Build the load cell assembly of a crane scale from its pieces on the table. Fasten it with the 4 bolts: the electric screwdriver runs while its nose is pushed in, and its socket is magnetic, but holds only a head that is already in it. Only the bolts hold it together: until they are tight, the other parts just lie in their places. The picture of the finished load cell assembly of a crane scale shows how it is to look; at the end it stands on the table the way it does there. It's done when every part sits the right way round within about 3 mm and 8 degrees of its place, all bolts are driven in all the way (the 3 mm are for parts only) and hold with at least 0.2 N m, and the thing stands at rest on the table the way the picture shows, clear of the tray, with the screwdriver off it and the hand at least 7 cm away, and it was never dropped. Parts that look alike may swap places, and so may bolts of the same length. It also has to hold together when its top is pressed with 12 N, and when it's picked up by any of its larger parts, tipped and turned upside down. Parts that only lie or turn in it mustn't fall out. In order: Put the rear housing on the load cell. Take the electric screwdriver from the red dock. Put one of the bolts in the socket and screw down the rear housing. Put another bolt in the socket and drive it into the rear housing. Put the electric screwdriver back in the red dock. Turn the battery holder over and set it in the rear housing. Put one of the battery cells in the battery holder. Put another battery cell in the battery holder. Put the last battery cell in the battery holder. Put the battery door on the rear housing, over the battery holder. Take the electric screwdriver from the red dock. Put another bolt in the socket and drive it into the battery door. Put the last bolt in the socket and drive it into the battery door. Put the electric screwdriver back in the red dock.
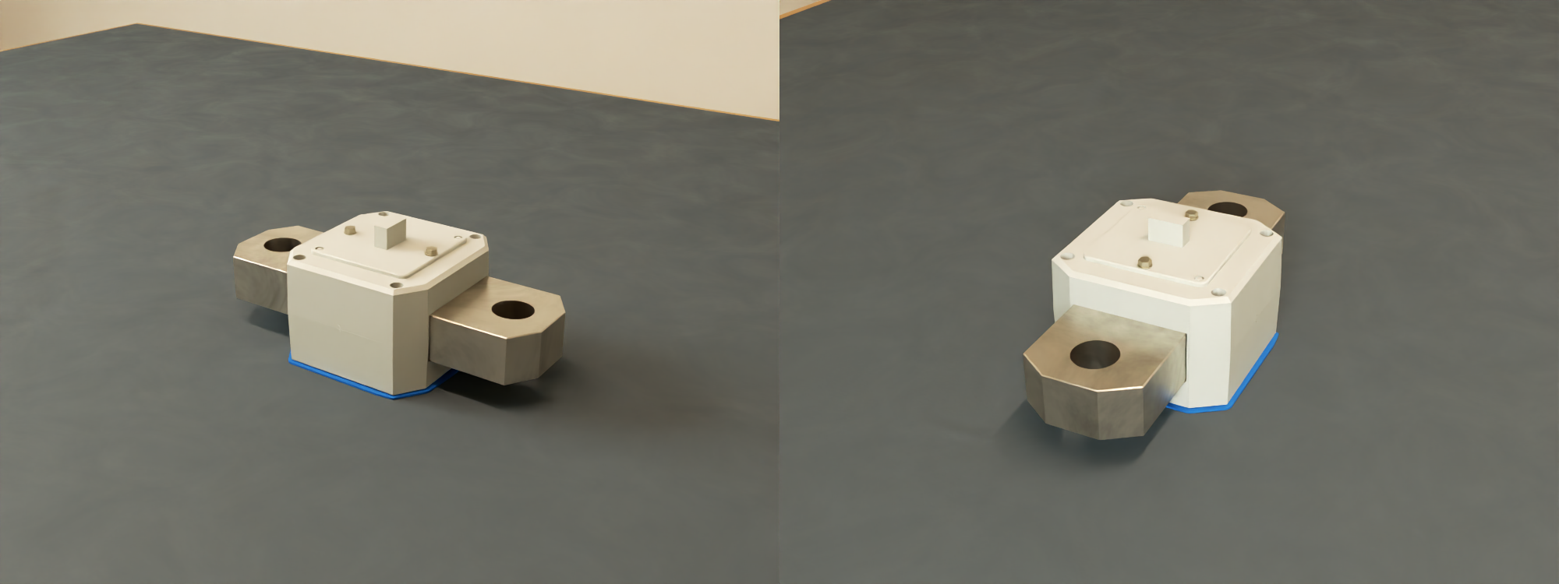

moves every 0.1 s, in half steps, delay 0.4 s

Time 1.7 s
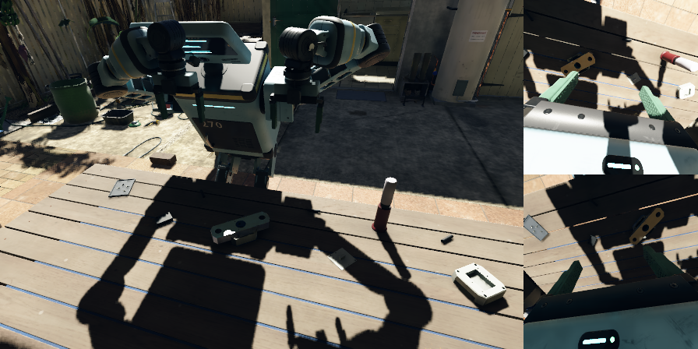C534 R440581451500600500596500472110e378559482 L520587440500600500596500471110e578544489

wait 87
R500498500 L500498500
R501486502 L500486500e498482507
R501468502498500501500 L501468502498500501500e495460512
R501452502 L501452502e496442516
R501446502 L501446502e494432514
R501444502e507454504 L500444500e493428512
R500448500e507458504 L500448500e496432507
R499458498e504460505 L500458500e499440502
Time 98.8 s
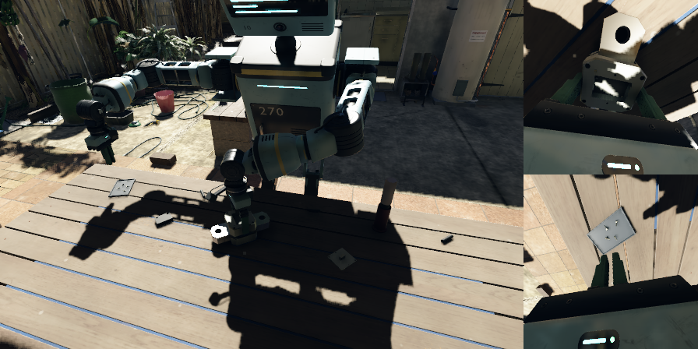C534 R345644499500600500472500404008e380575567 L476661427500600500462500592091e550586429

L500508500
L500506500
L500500500
hold
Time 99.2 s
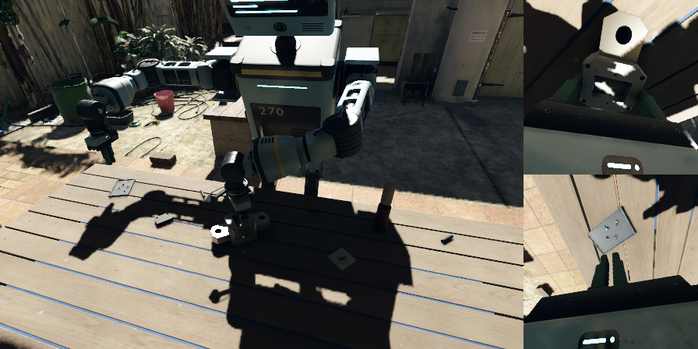C534 R345644499500600500472500404008e380575567 L476663427500600500462500592091e550587429

hold
hold
hold
hold
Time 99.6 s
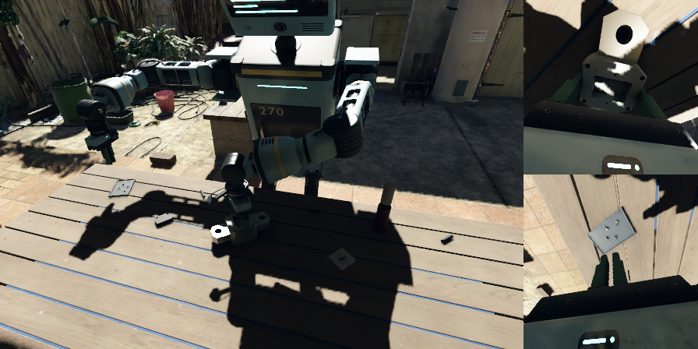C534 R345644499500600500472500404008e380575567 L476664427500600500462500592091e550587429

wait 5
L499502498
hold
L500502500
hold
L500500500
hold
hold
hold
hold
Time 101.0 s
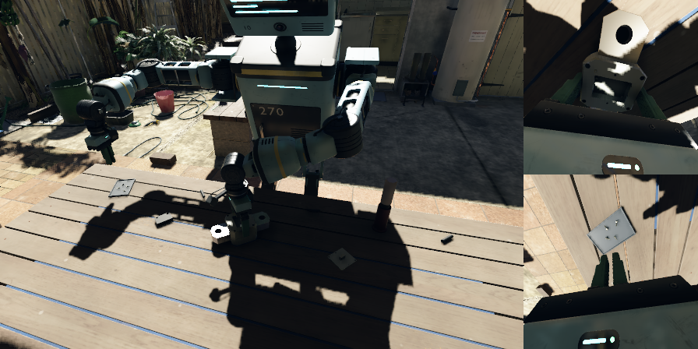C534 R345644499500600500472500404008e380575567 L476664427500600500462500592091e550587429

hold
L500500500500500500514
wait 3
L500490500
L499470498
L499452498
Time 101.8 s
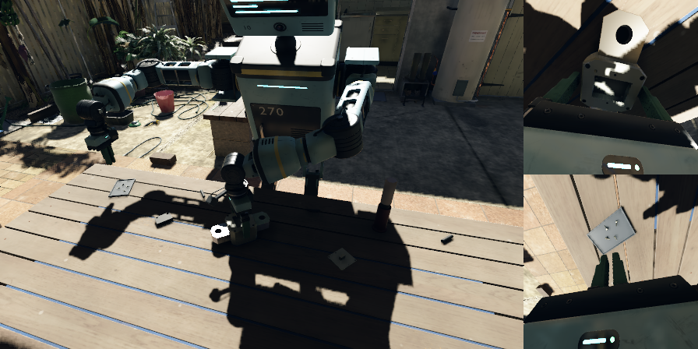C534 R345644499500600500472500404008e380575567 L476664427500600500462500592105e550587429

L500450500
L498462501
L498480501
hold
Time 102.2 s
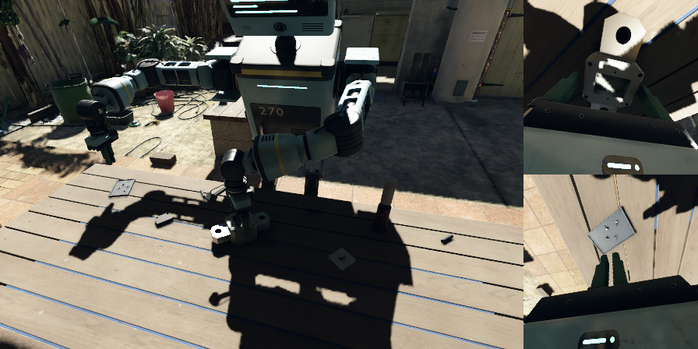C534 R345644499500600500472500404008e380575567 L476660427500600500462500592105e550586429

L500500500
hold
hold
hold
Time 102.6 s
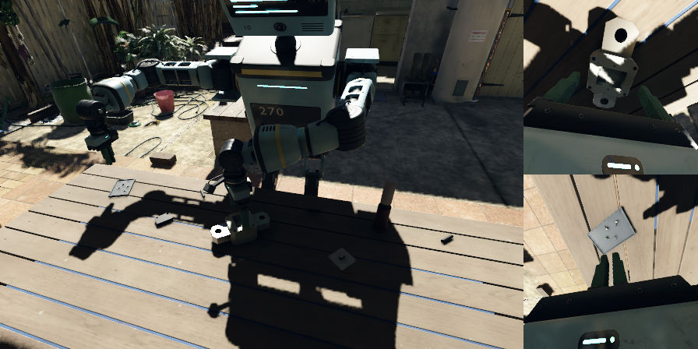C534 R345644499500600500472500404008e380575567 L476653427500600500462500592105e551581428

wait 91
L500498500
L509482502
L520458503
L531434499
L541418498
L543410498
L543412498502500499503
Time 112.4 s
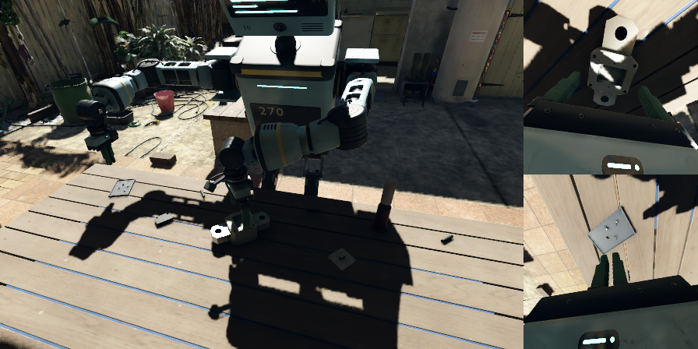C534 R345644499500600500472500404008e380575567 L478649427500600500462500592105e553579427

L555420503502498499500
L569432507499496498491
L583456505499494498500
L590480503502492499488e589482499
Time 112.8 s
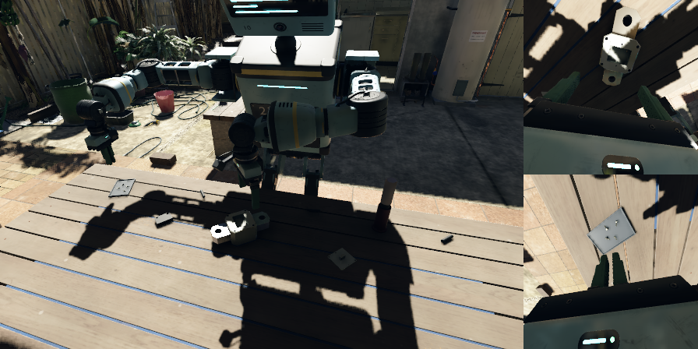C534 R345644499500600500472500404008e380575567 L487630427500600500462500592106e564568424

L599496504502490499500
L602500506500488500494
L604504505502488499500
L601500504502490499494
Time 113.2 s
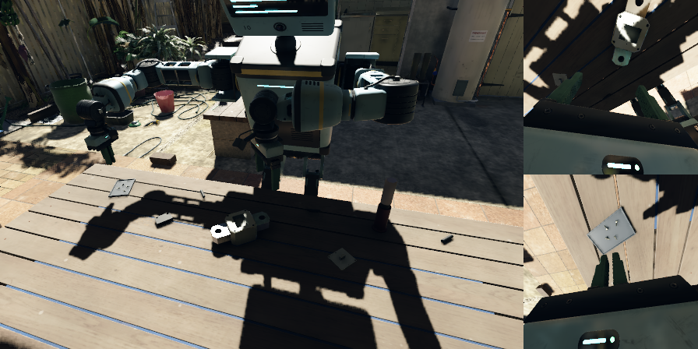C534 R345644499500600500472500404008e380575567 L502620428500600500459500591091e576563423

L601500502501490498500
L602500501499488498495
L602500501500488500500e601502546
L602500500500490500494
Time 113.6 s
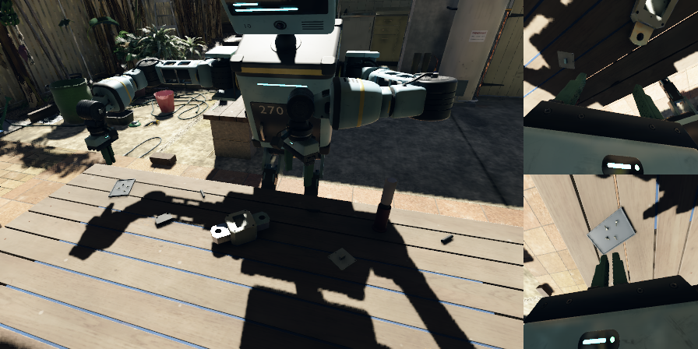C534 R345644499500600500472500404008e380574566 L524620429500600500451500587078e598562425

L604500499501490498500
L602500500501490498494
L601502502500488500500
L599502503500488500494
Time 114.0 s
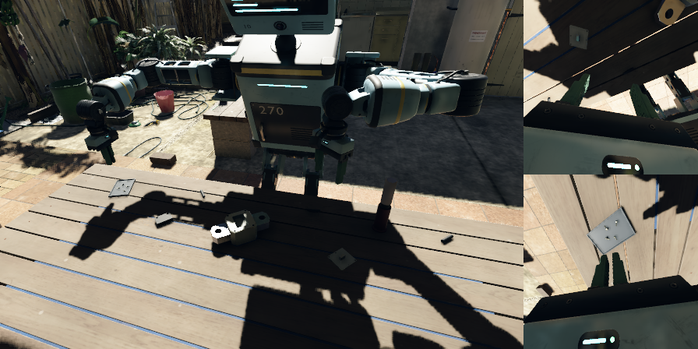C534 R345644499500600500472500404008e380575566 L549620429499600500443500582067e626564436

L601500502500490500500
L598498501499490498497
L582500501499490498500
L561500503502494499500
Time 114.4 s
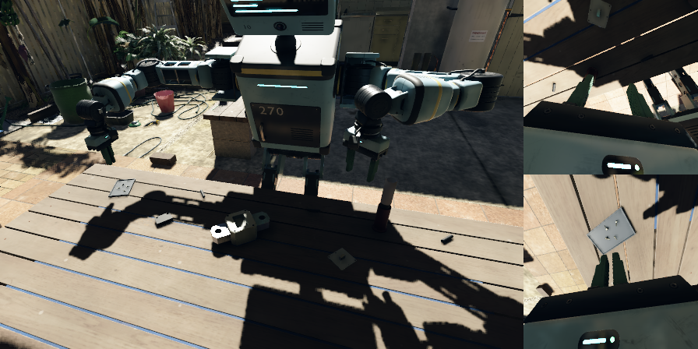C534 R345644499500600500472500404008e380575566 L571620429499600500437499577055e645568452

L534500503502496499500
hold
hold
L499500498
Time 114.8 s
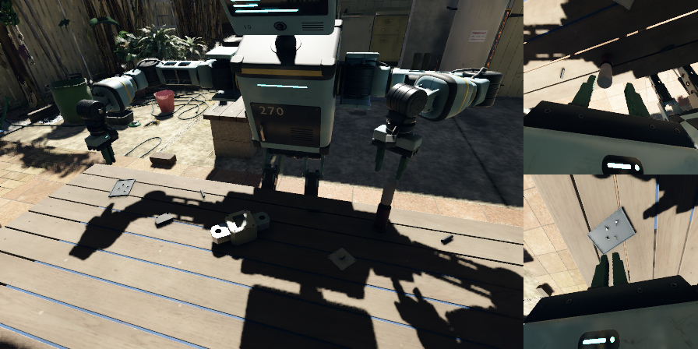C534 R345644499500600500472500404008e380575567 L589620430499600500432499573052e656572468

hold
hold
hold
hold
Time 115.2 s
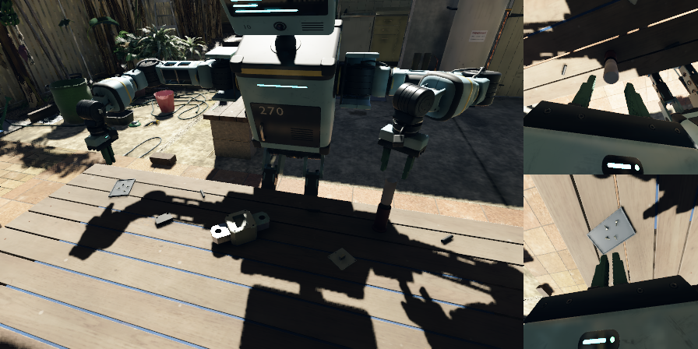C534 R345644499500600500472500404008e380575567 L590620430500600501431499572052e656572470

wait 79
L500508500
L500520500
L500528500
L500530500
L500532500
L500530500
L499528502
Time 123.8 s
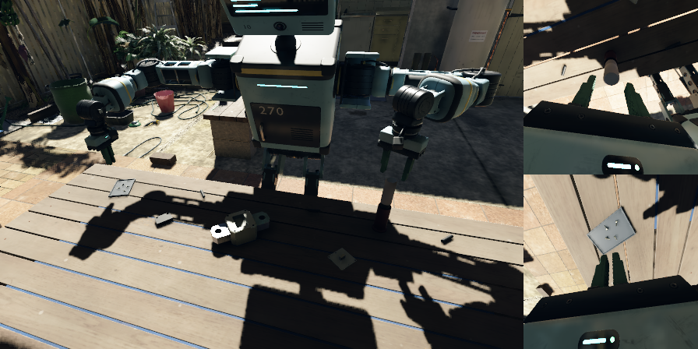C534 R345644499500600500472500404008e380575566 L590622429500600501431499572052e656572469

L499528502
L498528501
L500528500
L500528500
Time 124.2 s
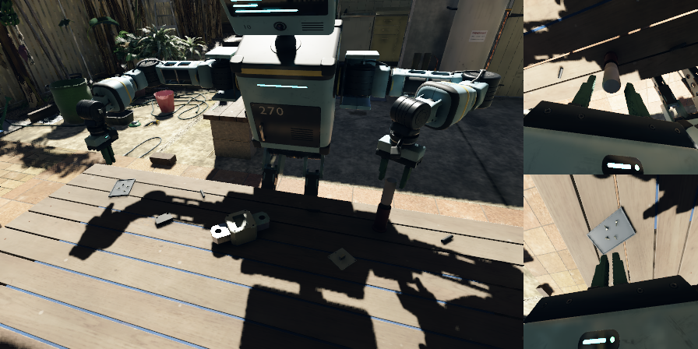C534 R345644499500600500472500404008e380575566 L590629429500600501431499572052e656573470

L500530500498500501500
L498530501
L498528501
L499520498
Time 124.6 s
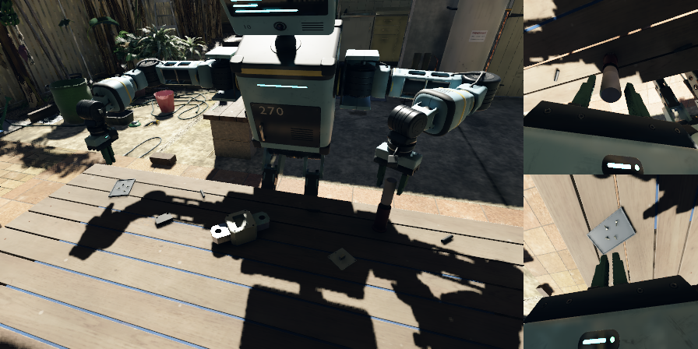C534 R345644499500600500472500404008e380575566 L590635430500600501431499572052e656574469

hold
L500502500
L500500500500502500460
L500500500500500500460
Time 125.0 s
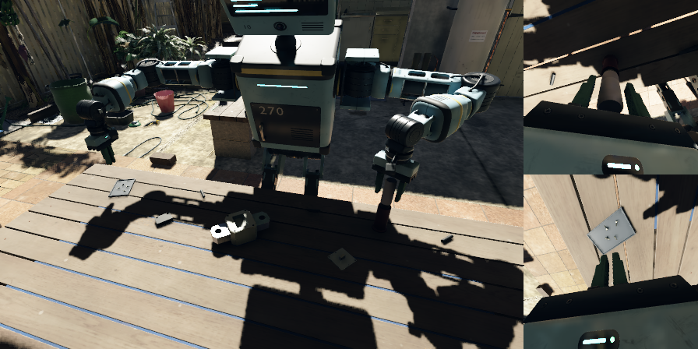C534 R345644499500600500472500404008e380575566 L590641430500600500431500572052e656575469

L500500500500500500460
L498500501500500500490
L498500501500500500490
L498500501500500500490
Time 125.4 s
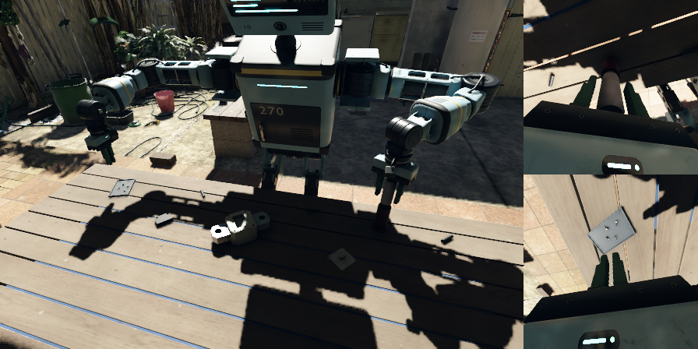C534 R345644499500600500472500404008e380575566 L590642430500600500431500573035e656576469

hold
hold
hold
hold
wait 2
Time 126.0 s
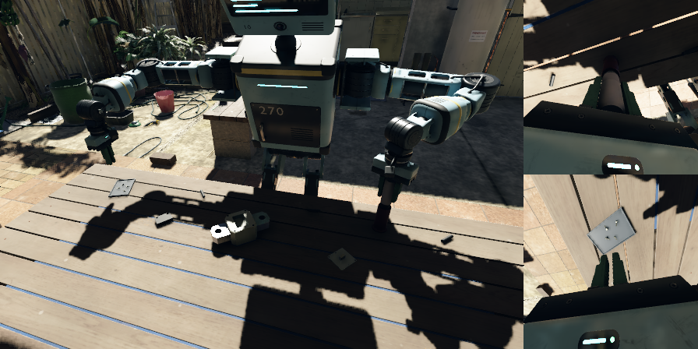C534 R345644499500600500472500404008e380575566 L590642429500600500431500573033e656576468

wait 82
R505508494500506500500 L498484501
R509520487500514500505 L498464501
R513546482500520500500 L500440500
R516570477500526500500 L500424500
R518576476500526500500 L502416499
R515570479500522500500 L502414499
R509560487500514500500 L489412497500498500500
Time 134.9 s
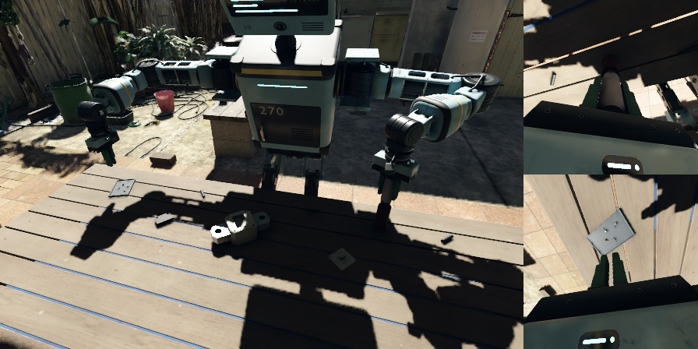C534 R346646497500600500468500405012e380575565 L590639430500600500431500573033e656575469

R503548495500504500503 L474418495500494500500e481472464
R500530500e499506490 L444440487500488500500
R498512501498500501497 L415464479500484500500e443462419
Re501504504 L400482479502482499500
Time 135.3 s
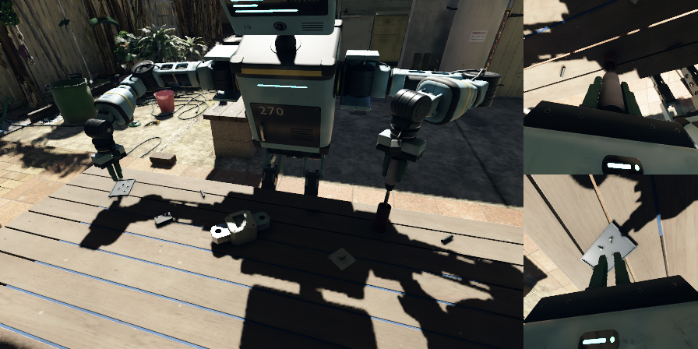C534 R349661492500600500451500413013e378577558 L590621430500600500431500573033e656573470

L394480479500480500500e422458419
Re499512504 L396486485502480499500
L394472481497480503500e415454437
Re499512502 L396488486500480500500
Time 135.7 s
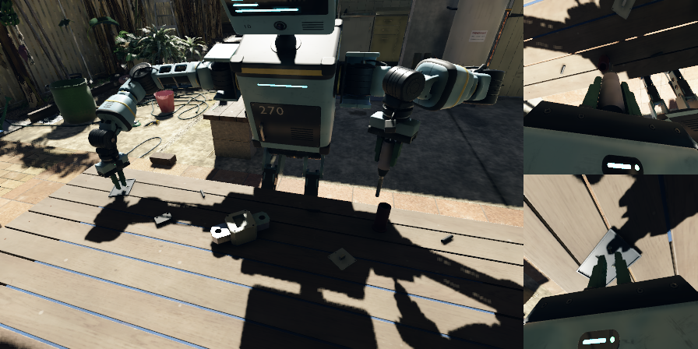C534 R350669492500600500449500414011e378577555 L579608427500600500426500567033e648567457

R499492496 L392472481496480501500e404458451
L396492486502480499500
R499496498500500500500 L395476483499480502500
L397484484501480502500
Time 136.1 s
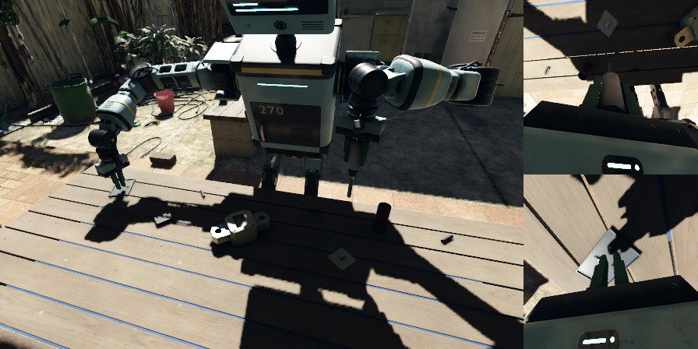C534 R350669492500600500449500414011e378578555 L556606423501600502416500555033e630560440

L401486483501480502500e405478480
L415486487500484500500
L436488489498488501500
L465492494499492502500
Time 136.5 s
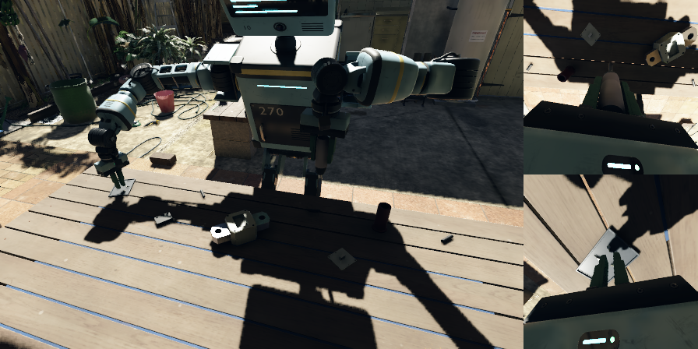C534 R350668492500600499449499414011e378578556 L533600420500600500409500541033e608553430

hold
L500500500
hold
hold
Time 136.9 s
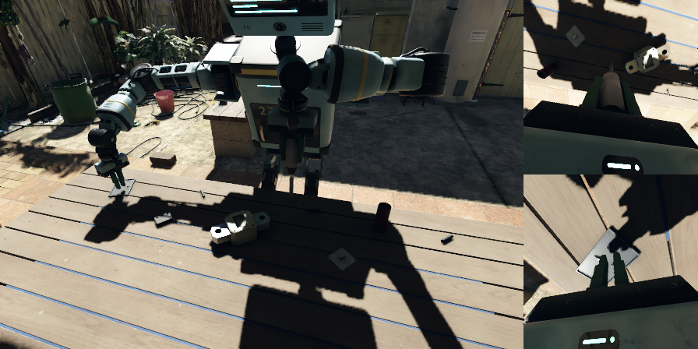C534 R350668492500600500449500414011e378578555 L514598417500600500404500530033e590549427

L500498500
hold
hold
hold
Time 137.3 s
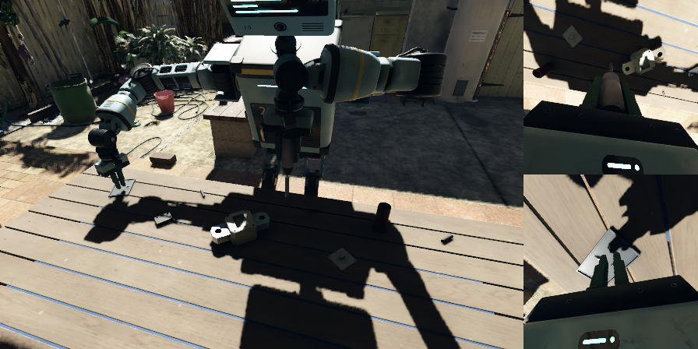C534 R350668492500600500449500414011e378578555 L513598416499600500404499528033e589549426

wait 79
R502506499
R502510499500502500500
R502512499
R500508500
R500506500
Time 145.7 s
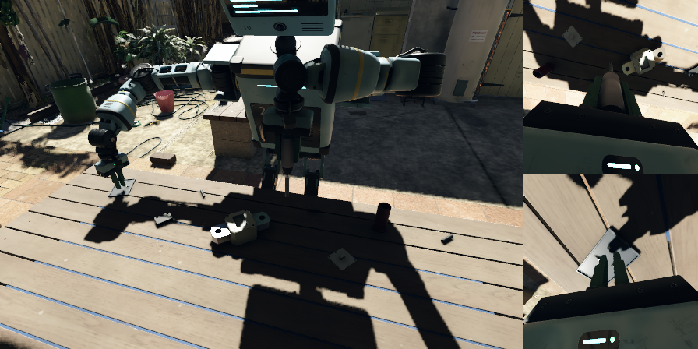C534 R350668492500600500449500414011e378578555 L512598416499600500404499528033e589549426

R500506500
R500508500
R500508500
R500506500
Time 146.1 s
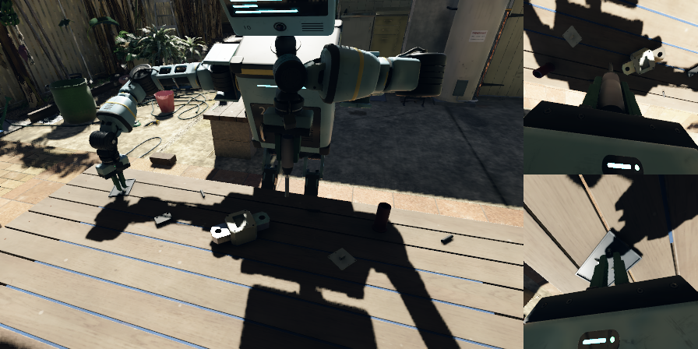C534 R350671492500600500448500415011e378579554 L512598416499600500404499528033e589549426

R500506500
R502508499
R501508498
R500500500
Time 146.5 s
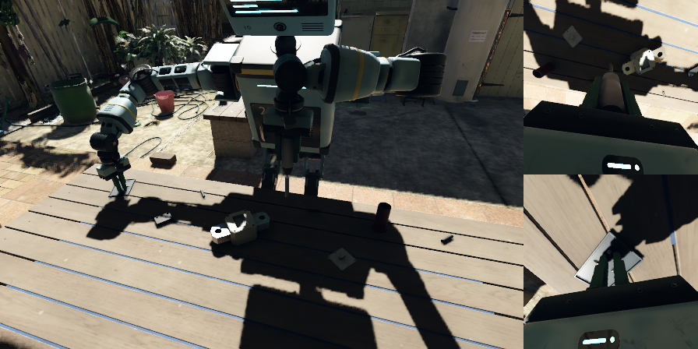C534 R350672492500600500448500415011e378579554 L512598416499600500404499528033e589549426

hold
hold
hold
hold
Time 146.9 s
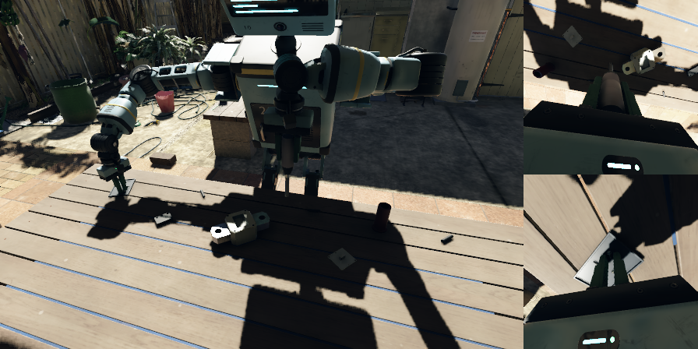C534 R350673492500600500448500415011e378580553 L513597416499600500404499528033e589549426

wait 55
R499500498500500500489
hold
hold
hold
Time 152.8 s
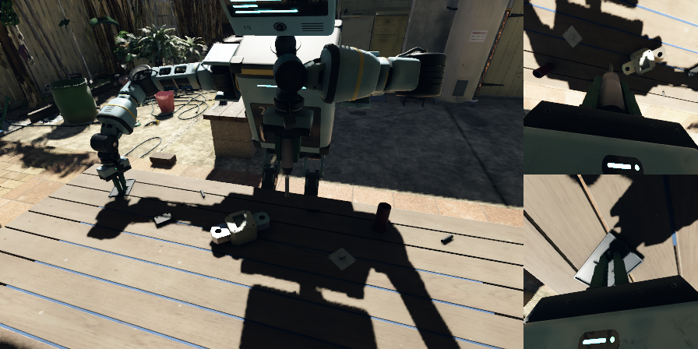C534 R350673492500600500448500415011e378580553 L513598416499600500404499528033e589549426

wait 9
R502486499500500500509
R504460499
R521448492497500497509
R554452478495498489509
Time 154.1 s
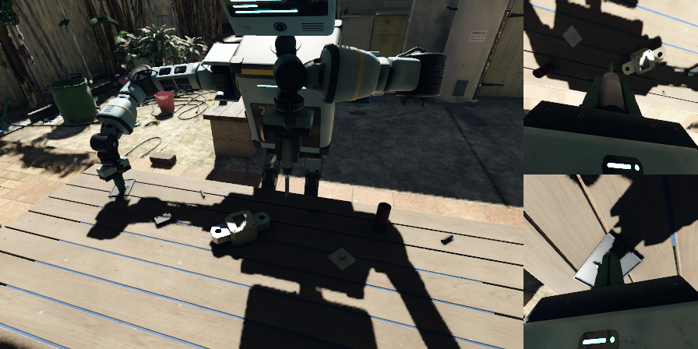C534 R350673491500600500448500415001e378580553 L513598416499600500404499528033e589549426

R581464462491496482509
R595478454487496477500
R600488450486496475509
R601490448486494475500
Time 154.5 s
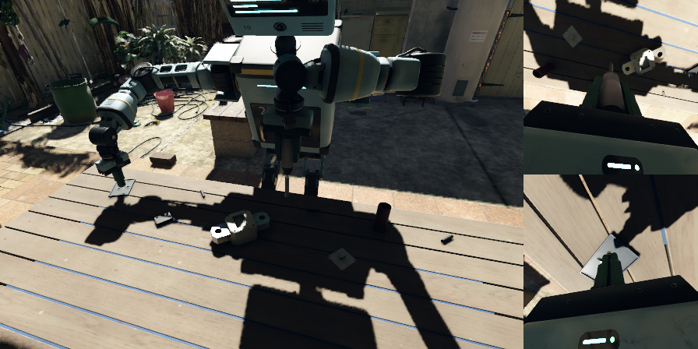C534 R354665490502600498448499414002e378578556 L512597416499600500404499528033e589549426

R602490450486494475500
R599490453486496475500
R599490453486496475500
R599488453486496475500
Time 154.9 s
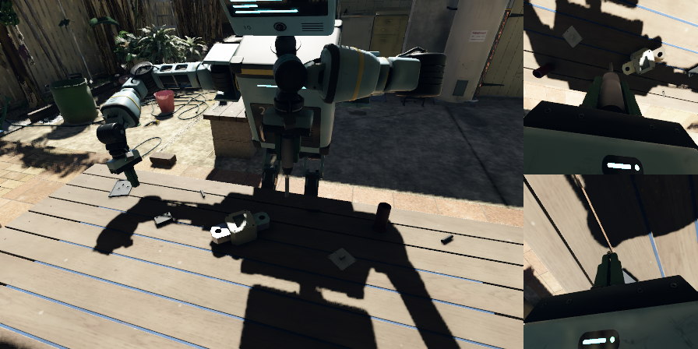C534 R374660480519598490451500413002e378577557 L512598416499600500404499528033e589549426

R601486452486494475500
R601484452486494475500e496506466
R599484453486496473500
R596484451486496473500
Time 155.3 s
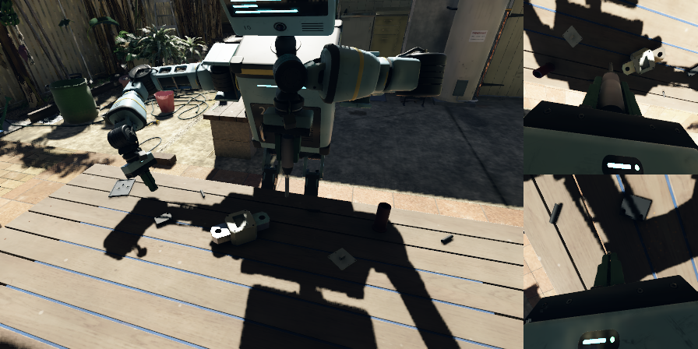C534 R396658469537591481454500411002e377579552 L512598416499600500404499528033e589549426

R599488454488496474500
R599486454488496474500
R602484456488494474500
R597484455488494474500
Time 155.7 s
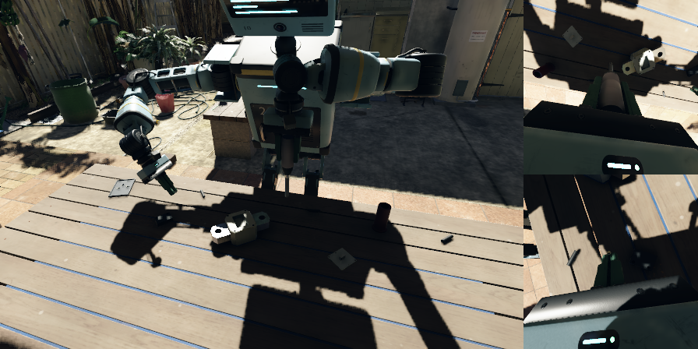C534 R418654459554580474458500409002e377581545 L513598416499600500404499528033e589550426

R596482451488496474500
R594484452488496474500e516532441
R595484454490496474500
R594486452490496474500
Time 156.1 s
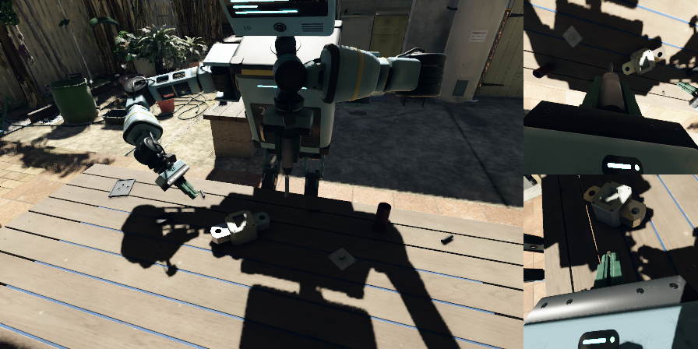C534 R440651449570566471461500408002e378586535 L512597416499600500404499528033e589550426

R595486454490496474500
R593482454488496474500
R595480456488496474500
R595482456490496474500
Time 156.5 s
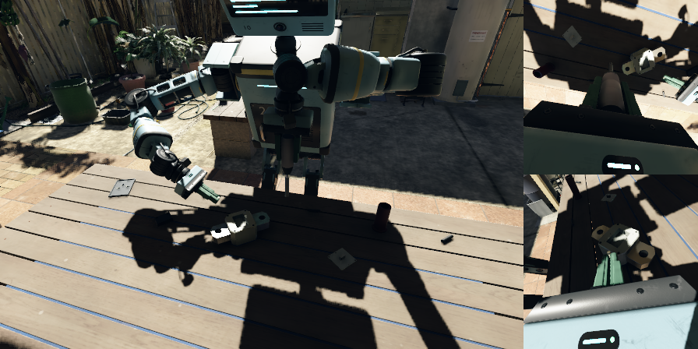C534 R461647438582548469465500406002e381594522 L512597416499600500404499528033e589549426

R596484458492496473500e560560449
R598482459492496471500
R596482458490496474500
R594484458491496476500
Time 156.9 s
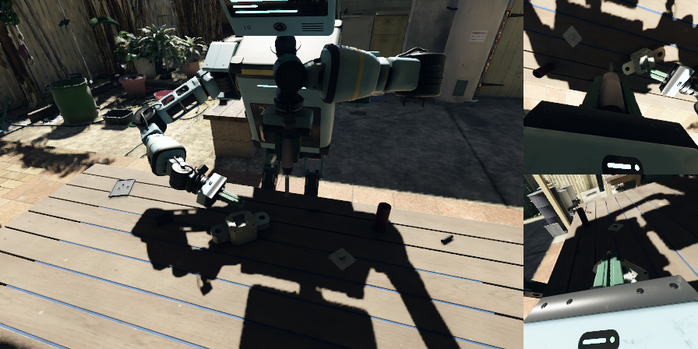C534 R482644428591529469468500405002e390607509 L512598416499600500404499528033e589549426

R579478464494498481500
R556470477497500488500
R532472487
R511486495
